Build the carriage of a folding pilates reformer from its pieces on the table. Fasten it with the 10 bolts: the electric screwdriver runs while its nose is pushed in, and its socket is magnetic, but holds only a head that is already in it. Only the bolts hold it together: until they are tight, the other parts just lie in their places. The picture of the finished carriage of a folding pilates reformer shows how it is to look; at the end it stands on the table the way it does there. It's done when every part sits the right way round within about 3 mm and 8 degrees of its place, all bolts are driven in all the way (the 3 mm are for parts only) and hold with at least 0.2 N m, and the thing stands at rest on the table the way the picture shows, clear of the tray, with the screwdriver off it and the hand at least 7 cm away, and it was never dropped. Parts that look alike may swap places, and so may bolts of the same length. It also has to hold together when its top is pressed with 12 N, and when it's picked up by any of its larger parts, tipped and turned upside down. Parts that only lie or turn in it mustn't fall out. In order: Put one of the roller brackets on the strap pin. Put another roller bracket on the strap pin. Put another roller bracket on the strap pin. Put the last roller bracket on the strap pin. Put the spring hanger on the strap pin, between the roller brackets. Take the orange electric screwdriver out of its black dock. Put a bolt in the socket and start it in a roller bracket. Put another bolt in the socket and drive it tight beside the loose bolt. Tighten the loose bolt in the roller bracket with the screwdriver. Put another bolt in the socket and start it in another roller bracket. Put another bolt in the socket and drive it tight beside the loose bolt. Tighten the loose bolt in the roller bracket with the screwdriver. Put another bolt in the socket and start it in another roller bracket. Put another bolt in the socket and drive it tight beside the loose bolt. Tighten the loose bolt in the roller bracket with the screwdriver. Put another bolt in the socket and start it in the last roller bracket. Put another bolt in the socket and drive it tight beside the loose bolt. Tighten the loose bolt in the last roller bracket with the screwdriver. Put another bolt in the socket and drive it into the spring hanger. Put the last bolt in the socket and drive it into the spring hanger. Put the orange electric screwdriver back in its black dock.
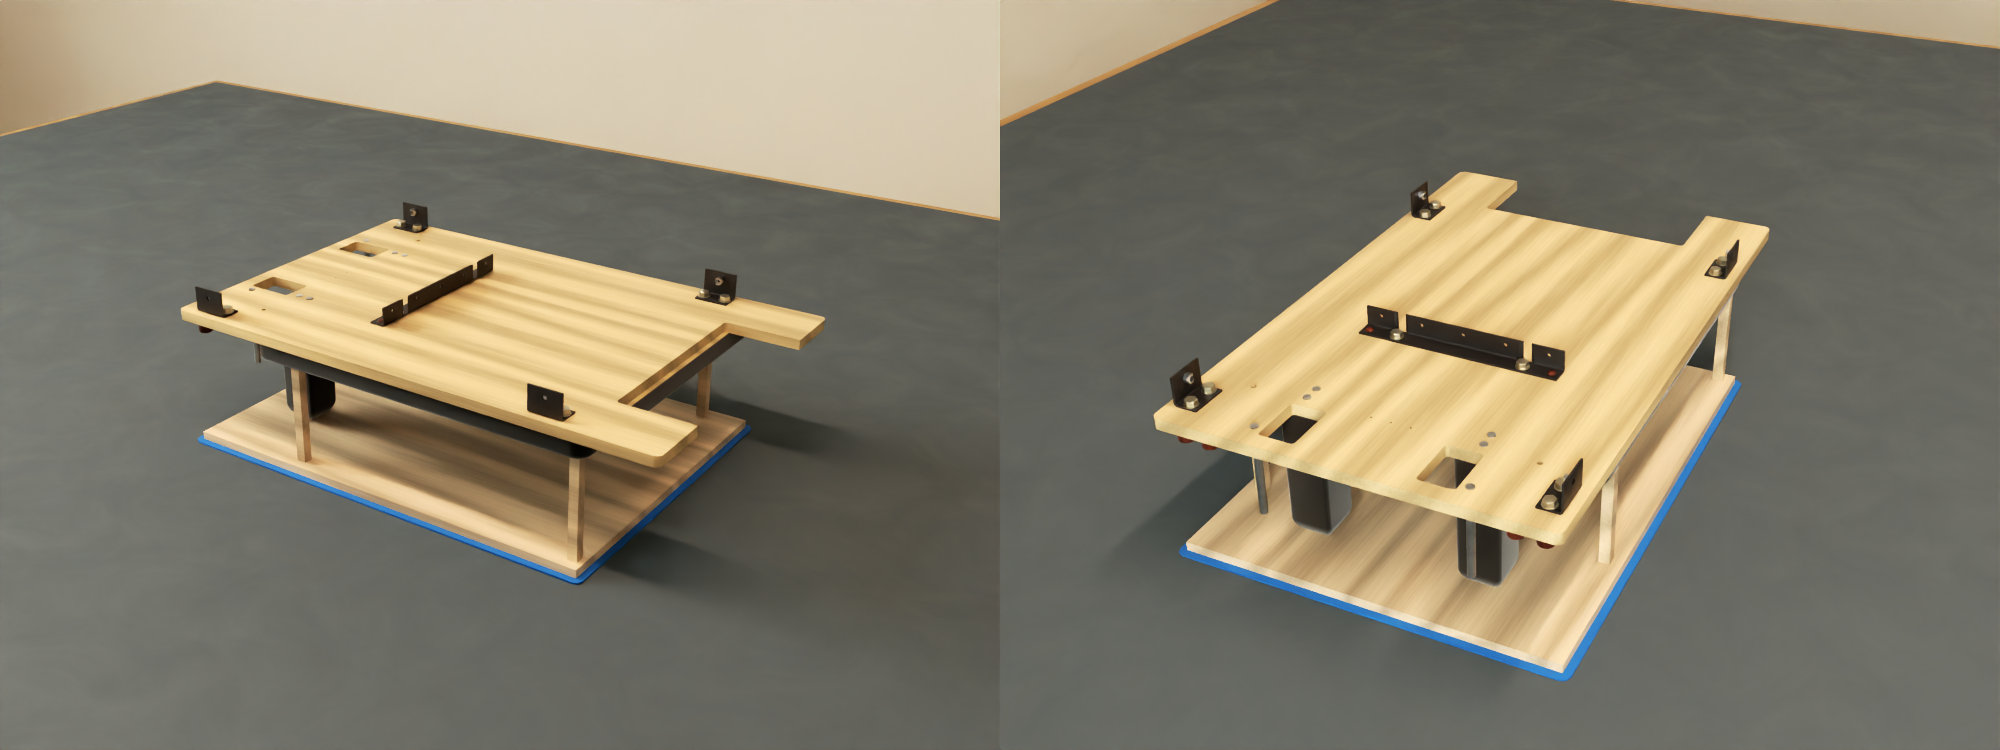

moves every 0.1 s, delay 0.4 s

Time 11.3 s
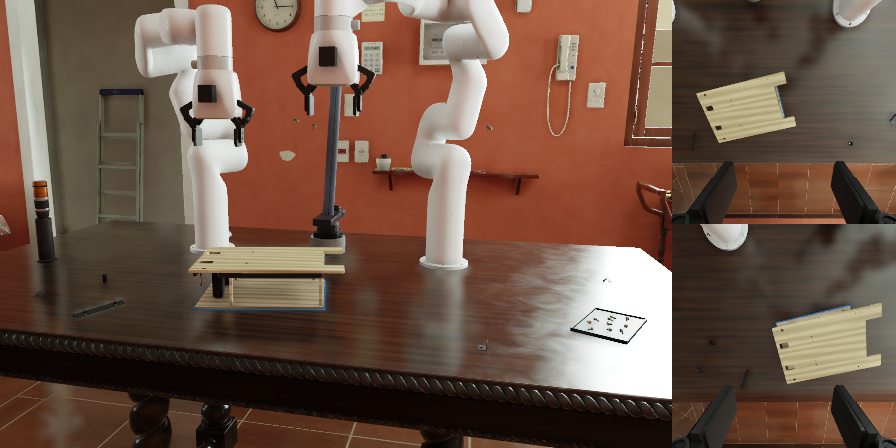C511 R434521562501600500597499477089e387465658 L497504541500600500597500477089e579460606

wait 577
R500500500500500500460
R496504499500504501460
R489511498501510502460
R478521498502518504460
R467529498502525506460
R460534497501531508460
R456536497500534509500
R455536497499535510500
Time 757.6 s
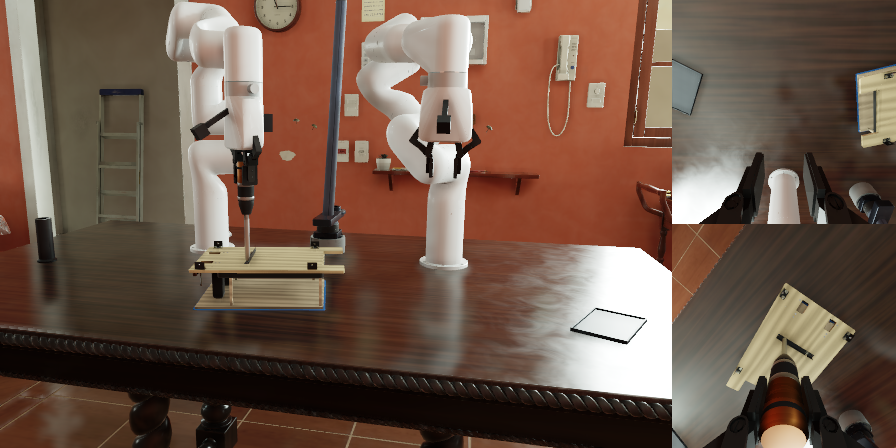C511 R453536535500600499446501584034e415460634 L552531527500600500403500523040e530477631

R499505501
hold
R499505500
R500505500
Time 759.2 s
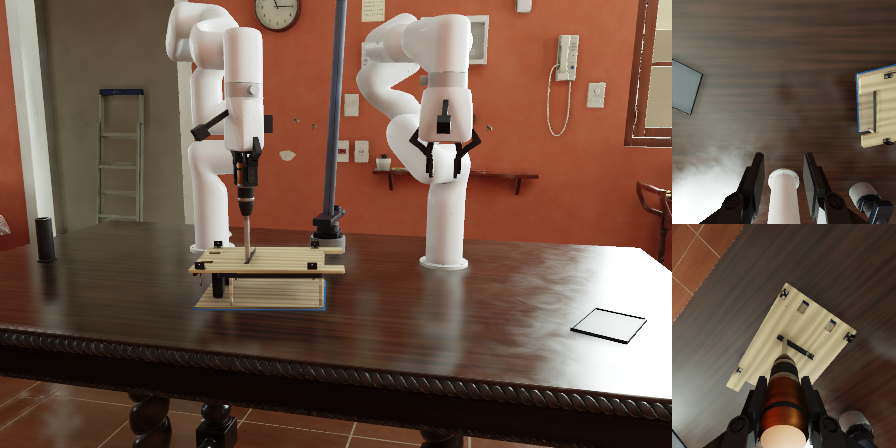C511 R453536534499600499446501584034e415460633 L552531527500600500403500523040e530477631

hold
hold
hold
hold
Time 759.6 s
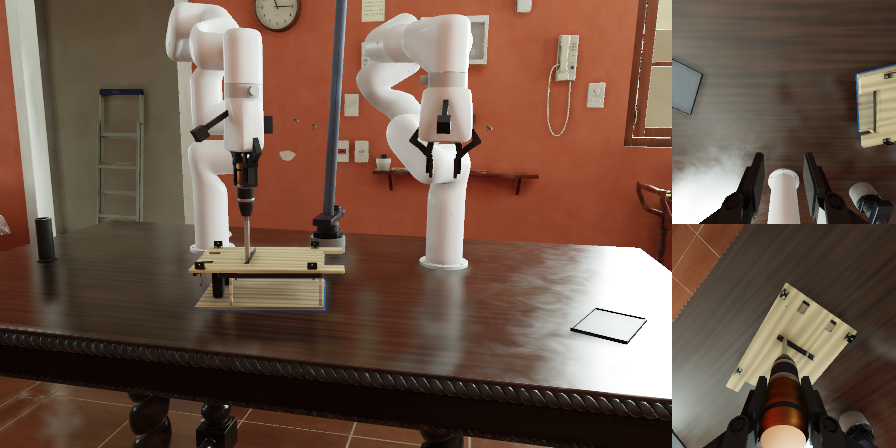C511 R453537534500600499446501584034e415460634 L552531527500600500403500523040e530477631

hold
hold
R500503501
R500499501
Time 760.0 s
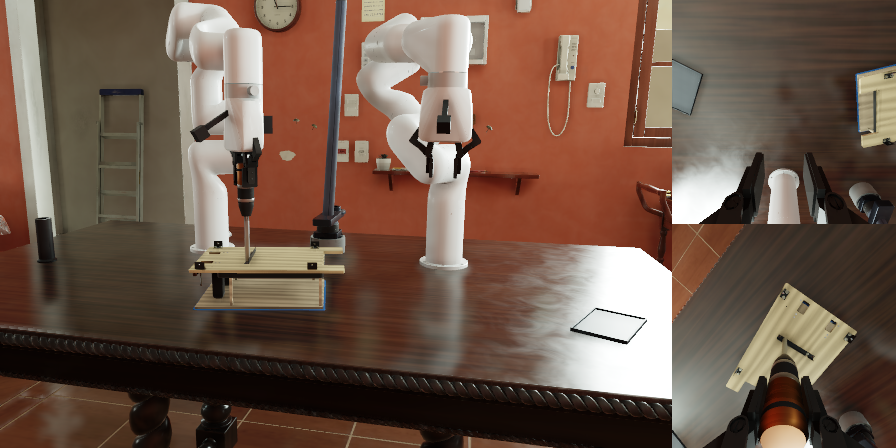C511 R453537534500600499446501584034e415460634 L552531527500600500403500523040e530477631

R500494500
R500487500
R501482501
R503482501
R504492502
R503497502
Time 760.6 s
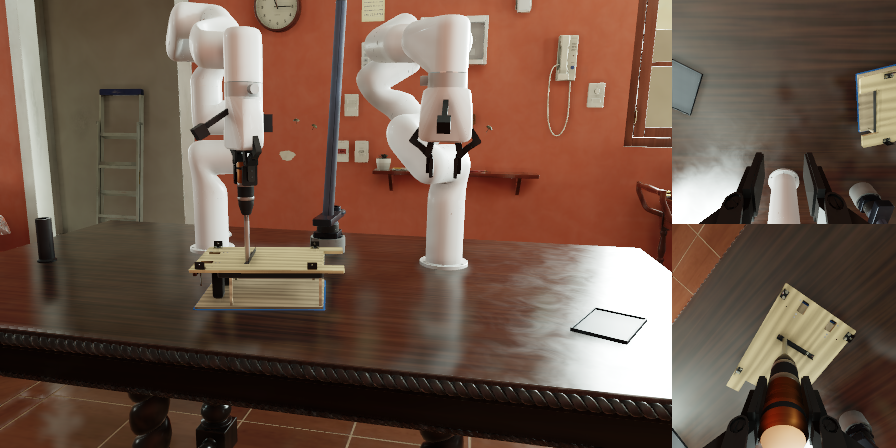C511 R453536534500600499446501584034e415460634 L552531527500600500403500523040e530477631

R502498501
hold
hold
hold
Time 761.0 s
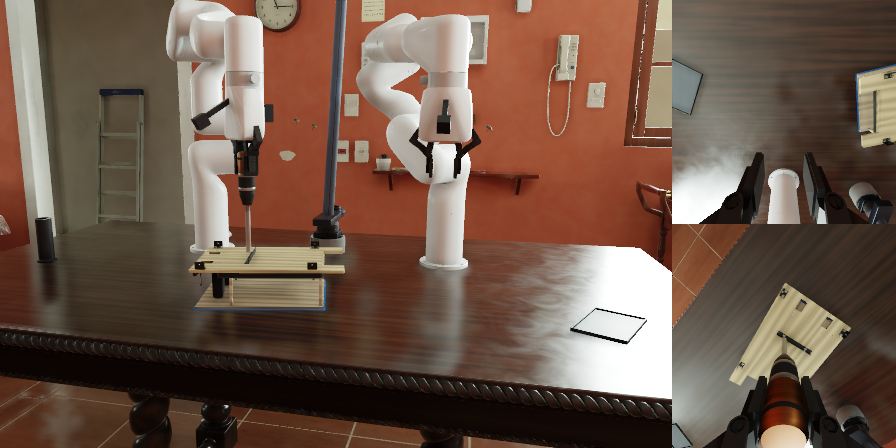C511 R454531535500600499446501584034e415460635 L552531527500600500403500523040e530477631

hold
R500499500
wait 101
R498495501
R494489502
R487488505
R479492511500501500500
R469497517500502500500
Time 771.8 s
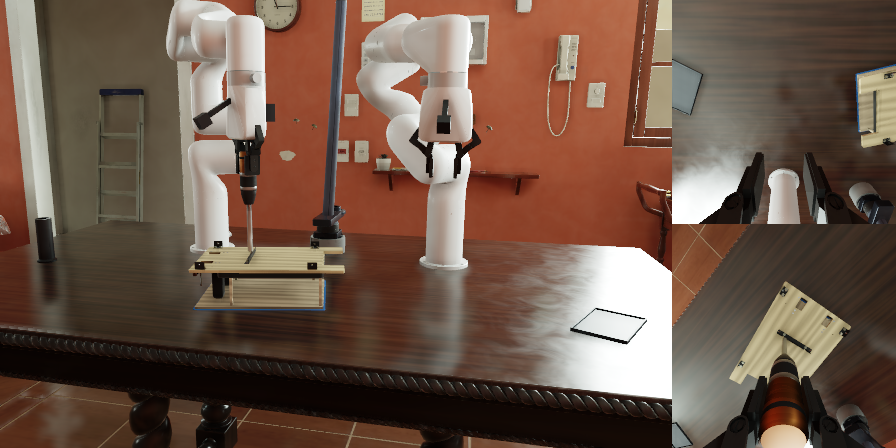C511 R454531536500600499446501584034e415460635 L552531527500600500403500523040e530477631

R459496520500502500500
R452495522500502500500
R450495526501502500500
R450495526500503500500
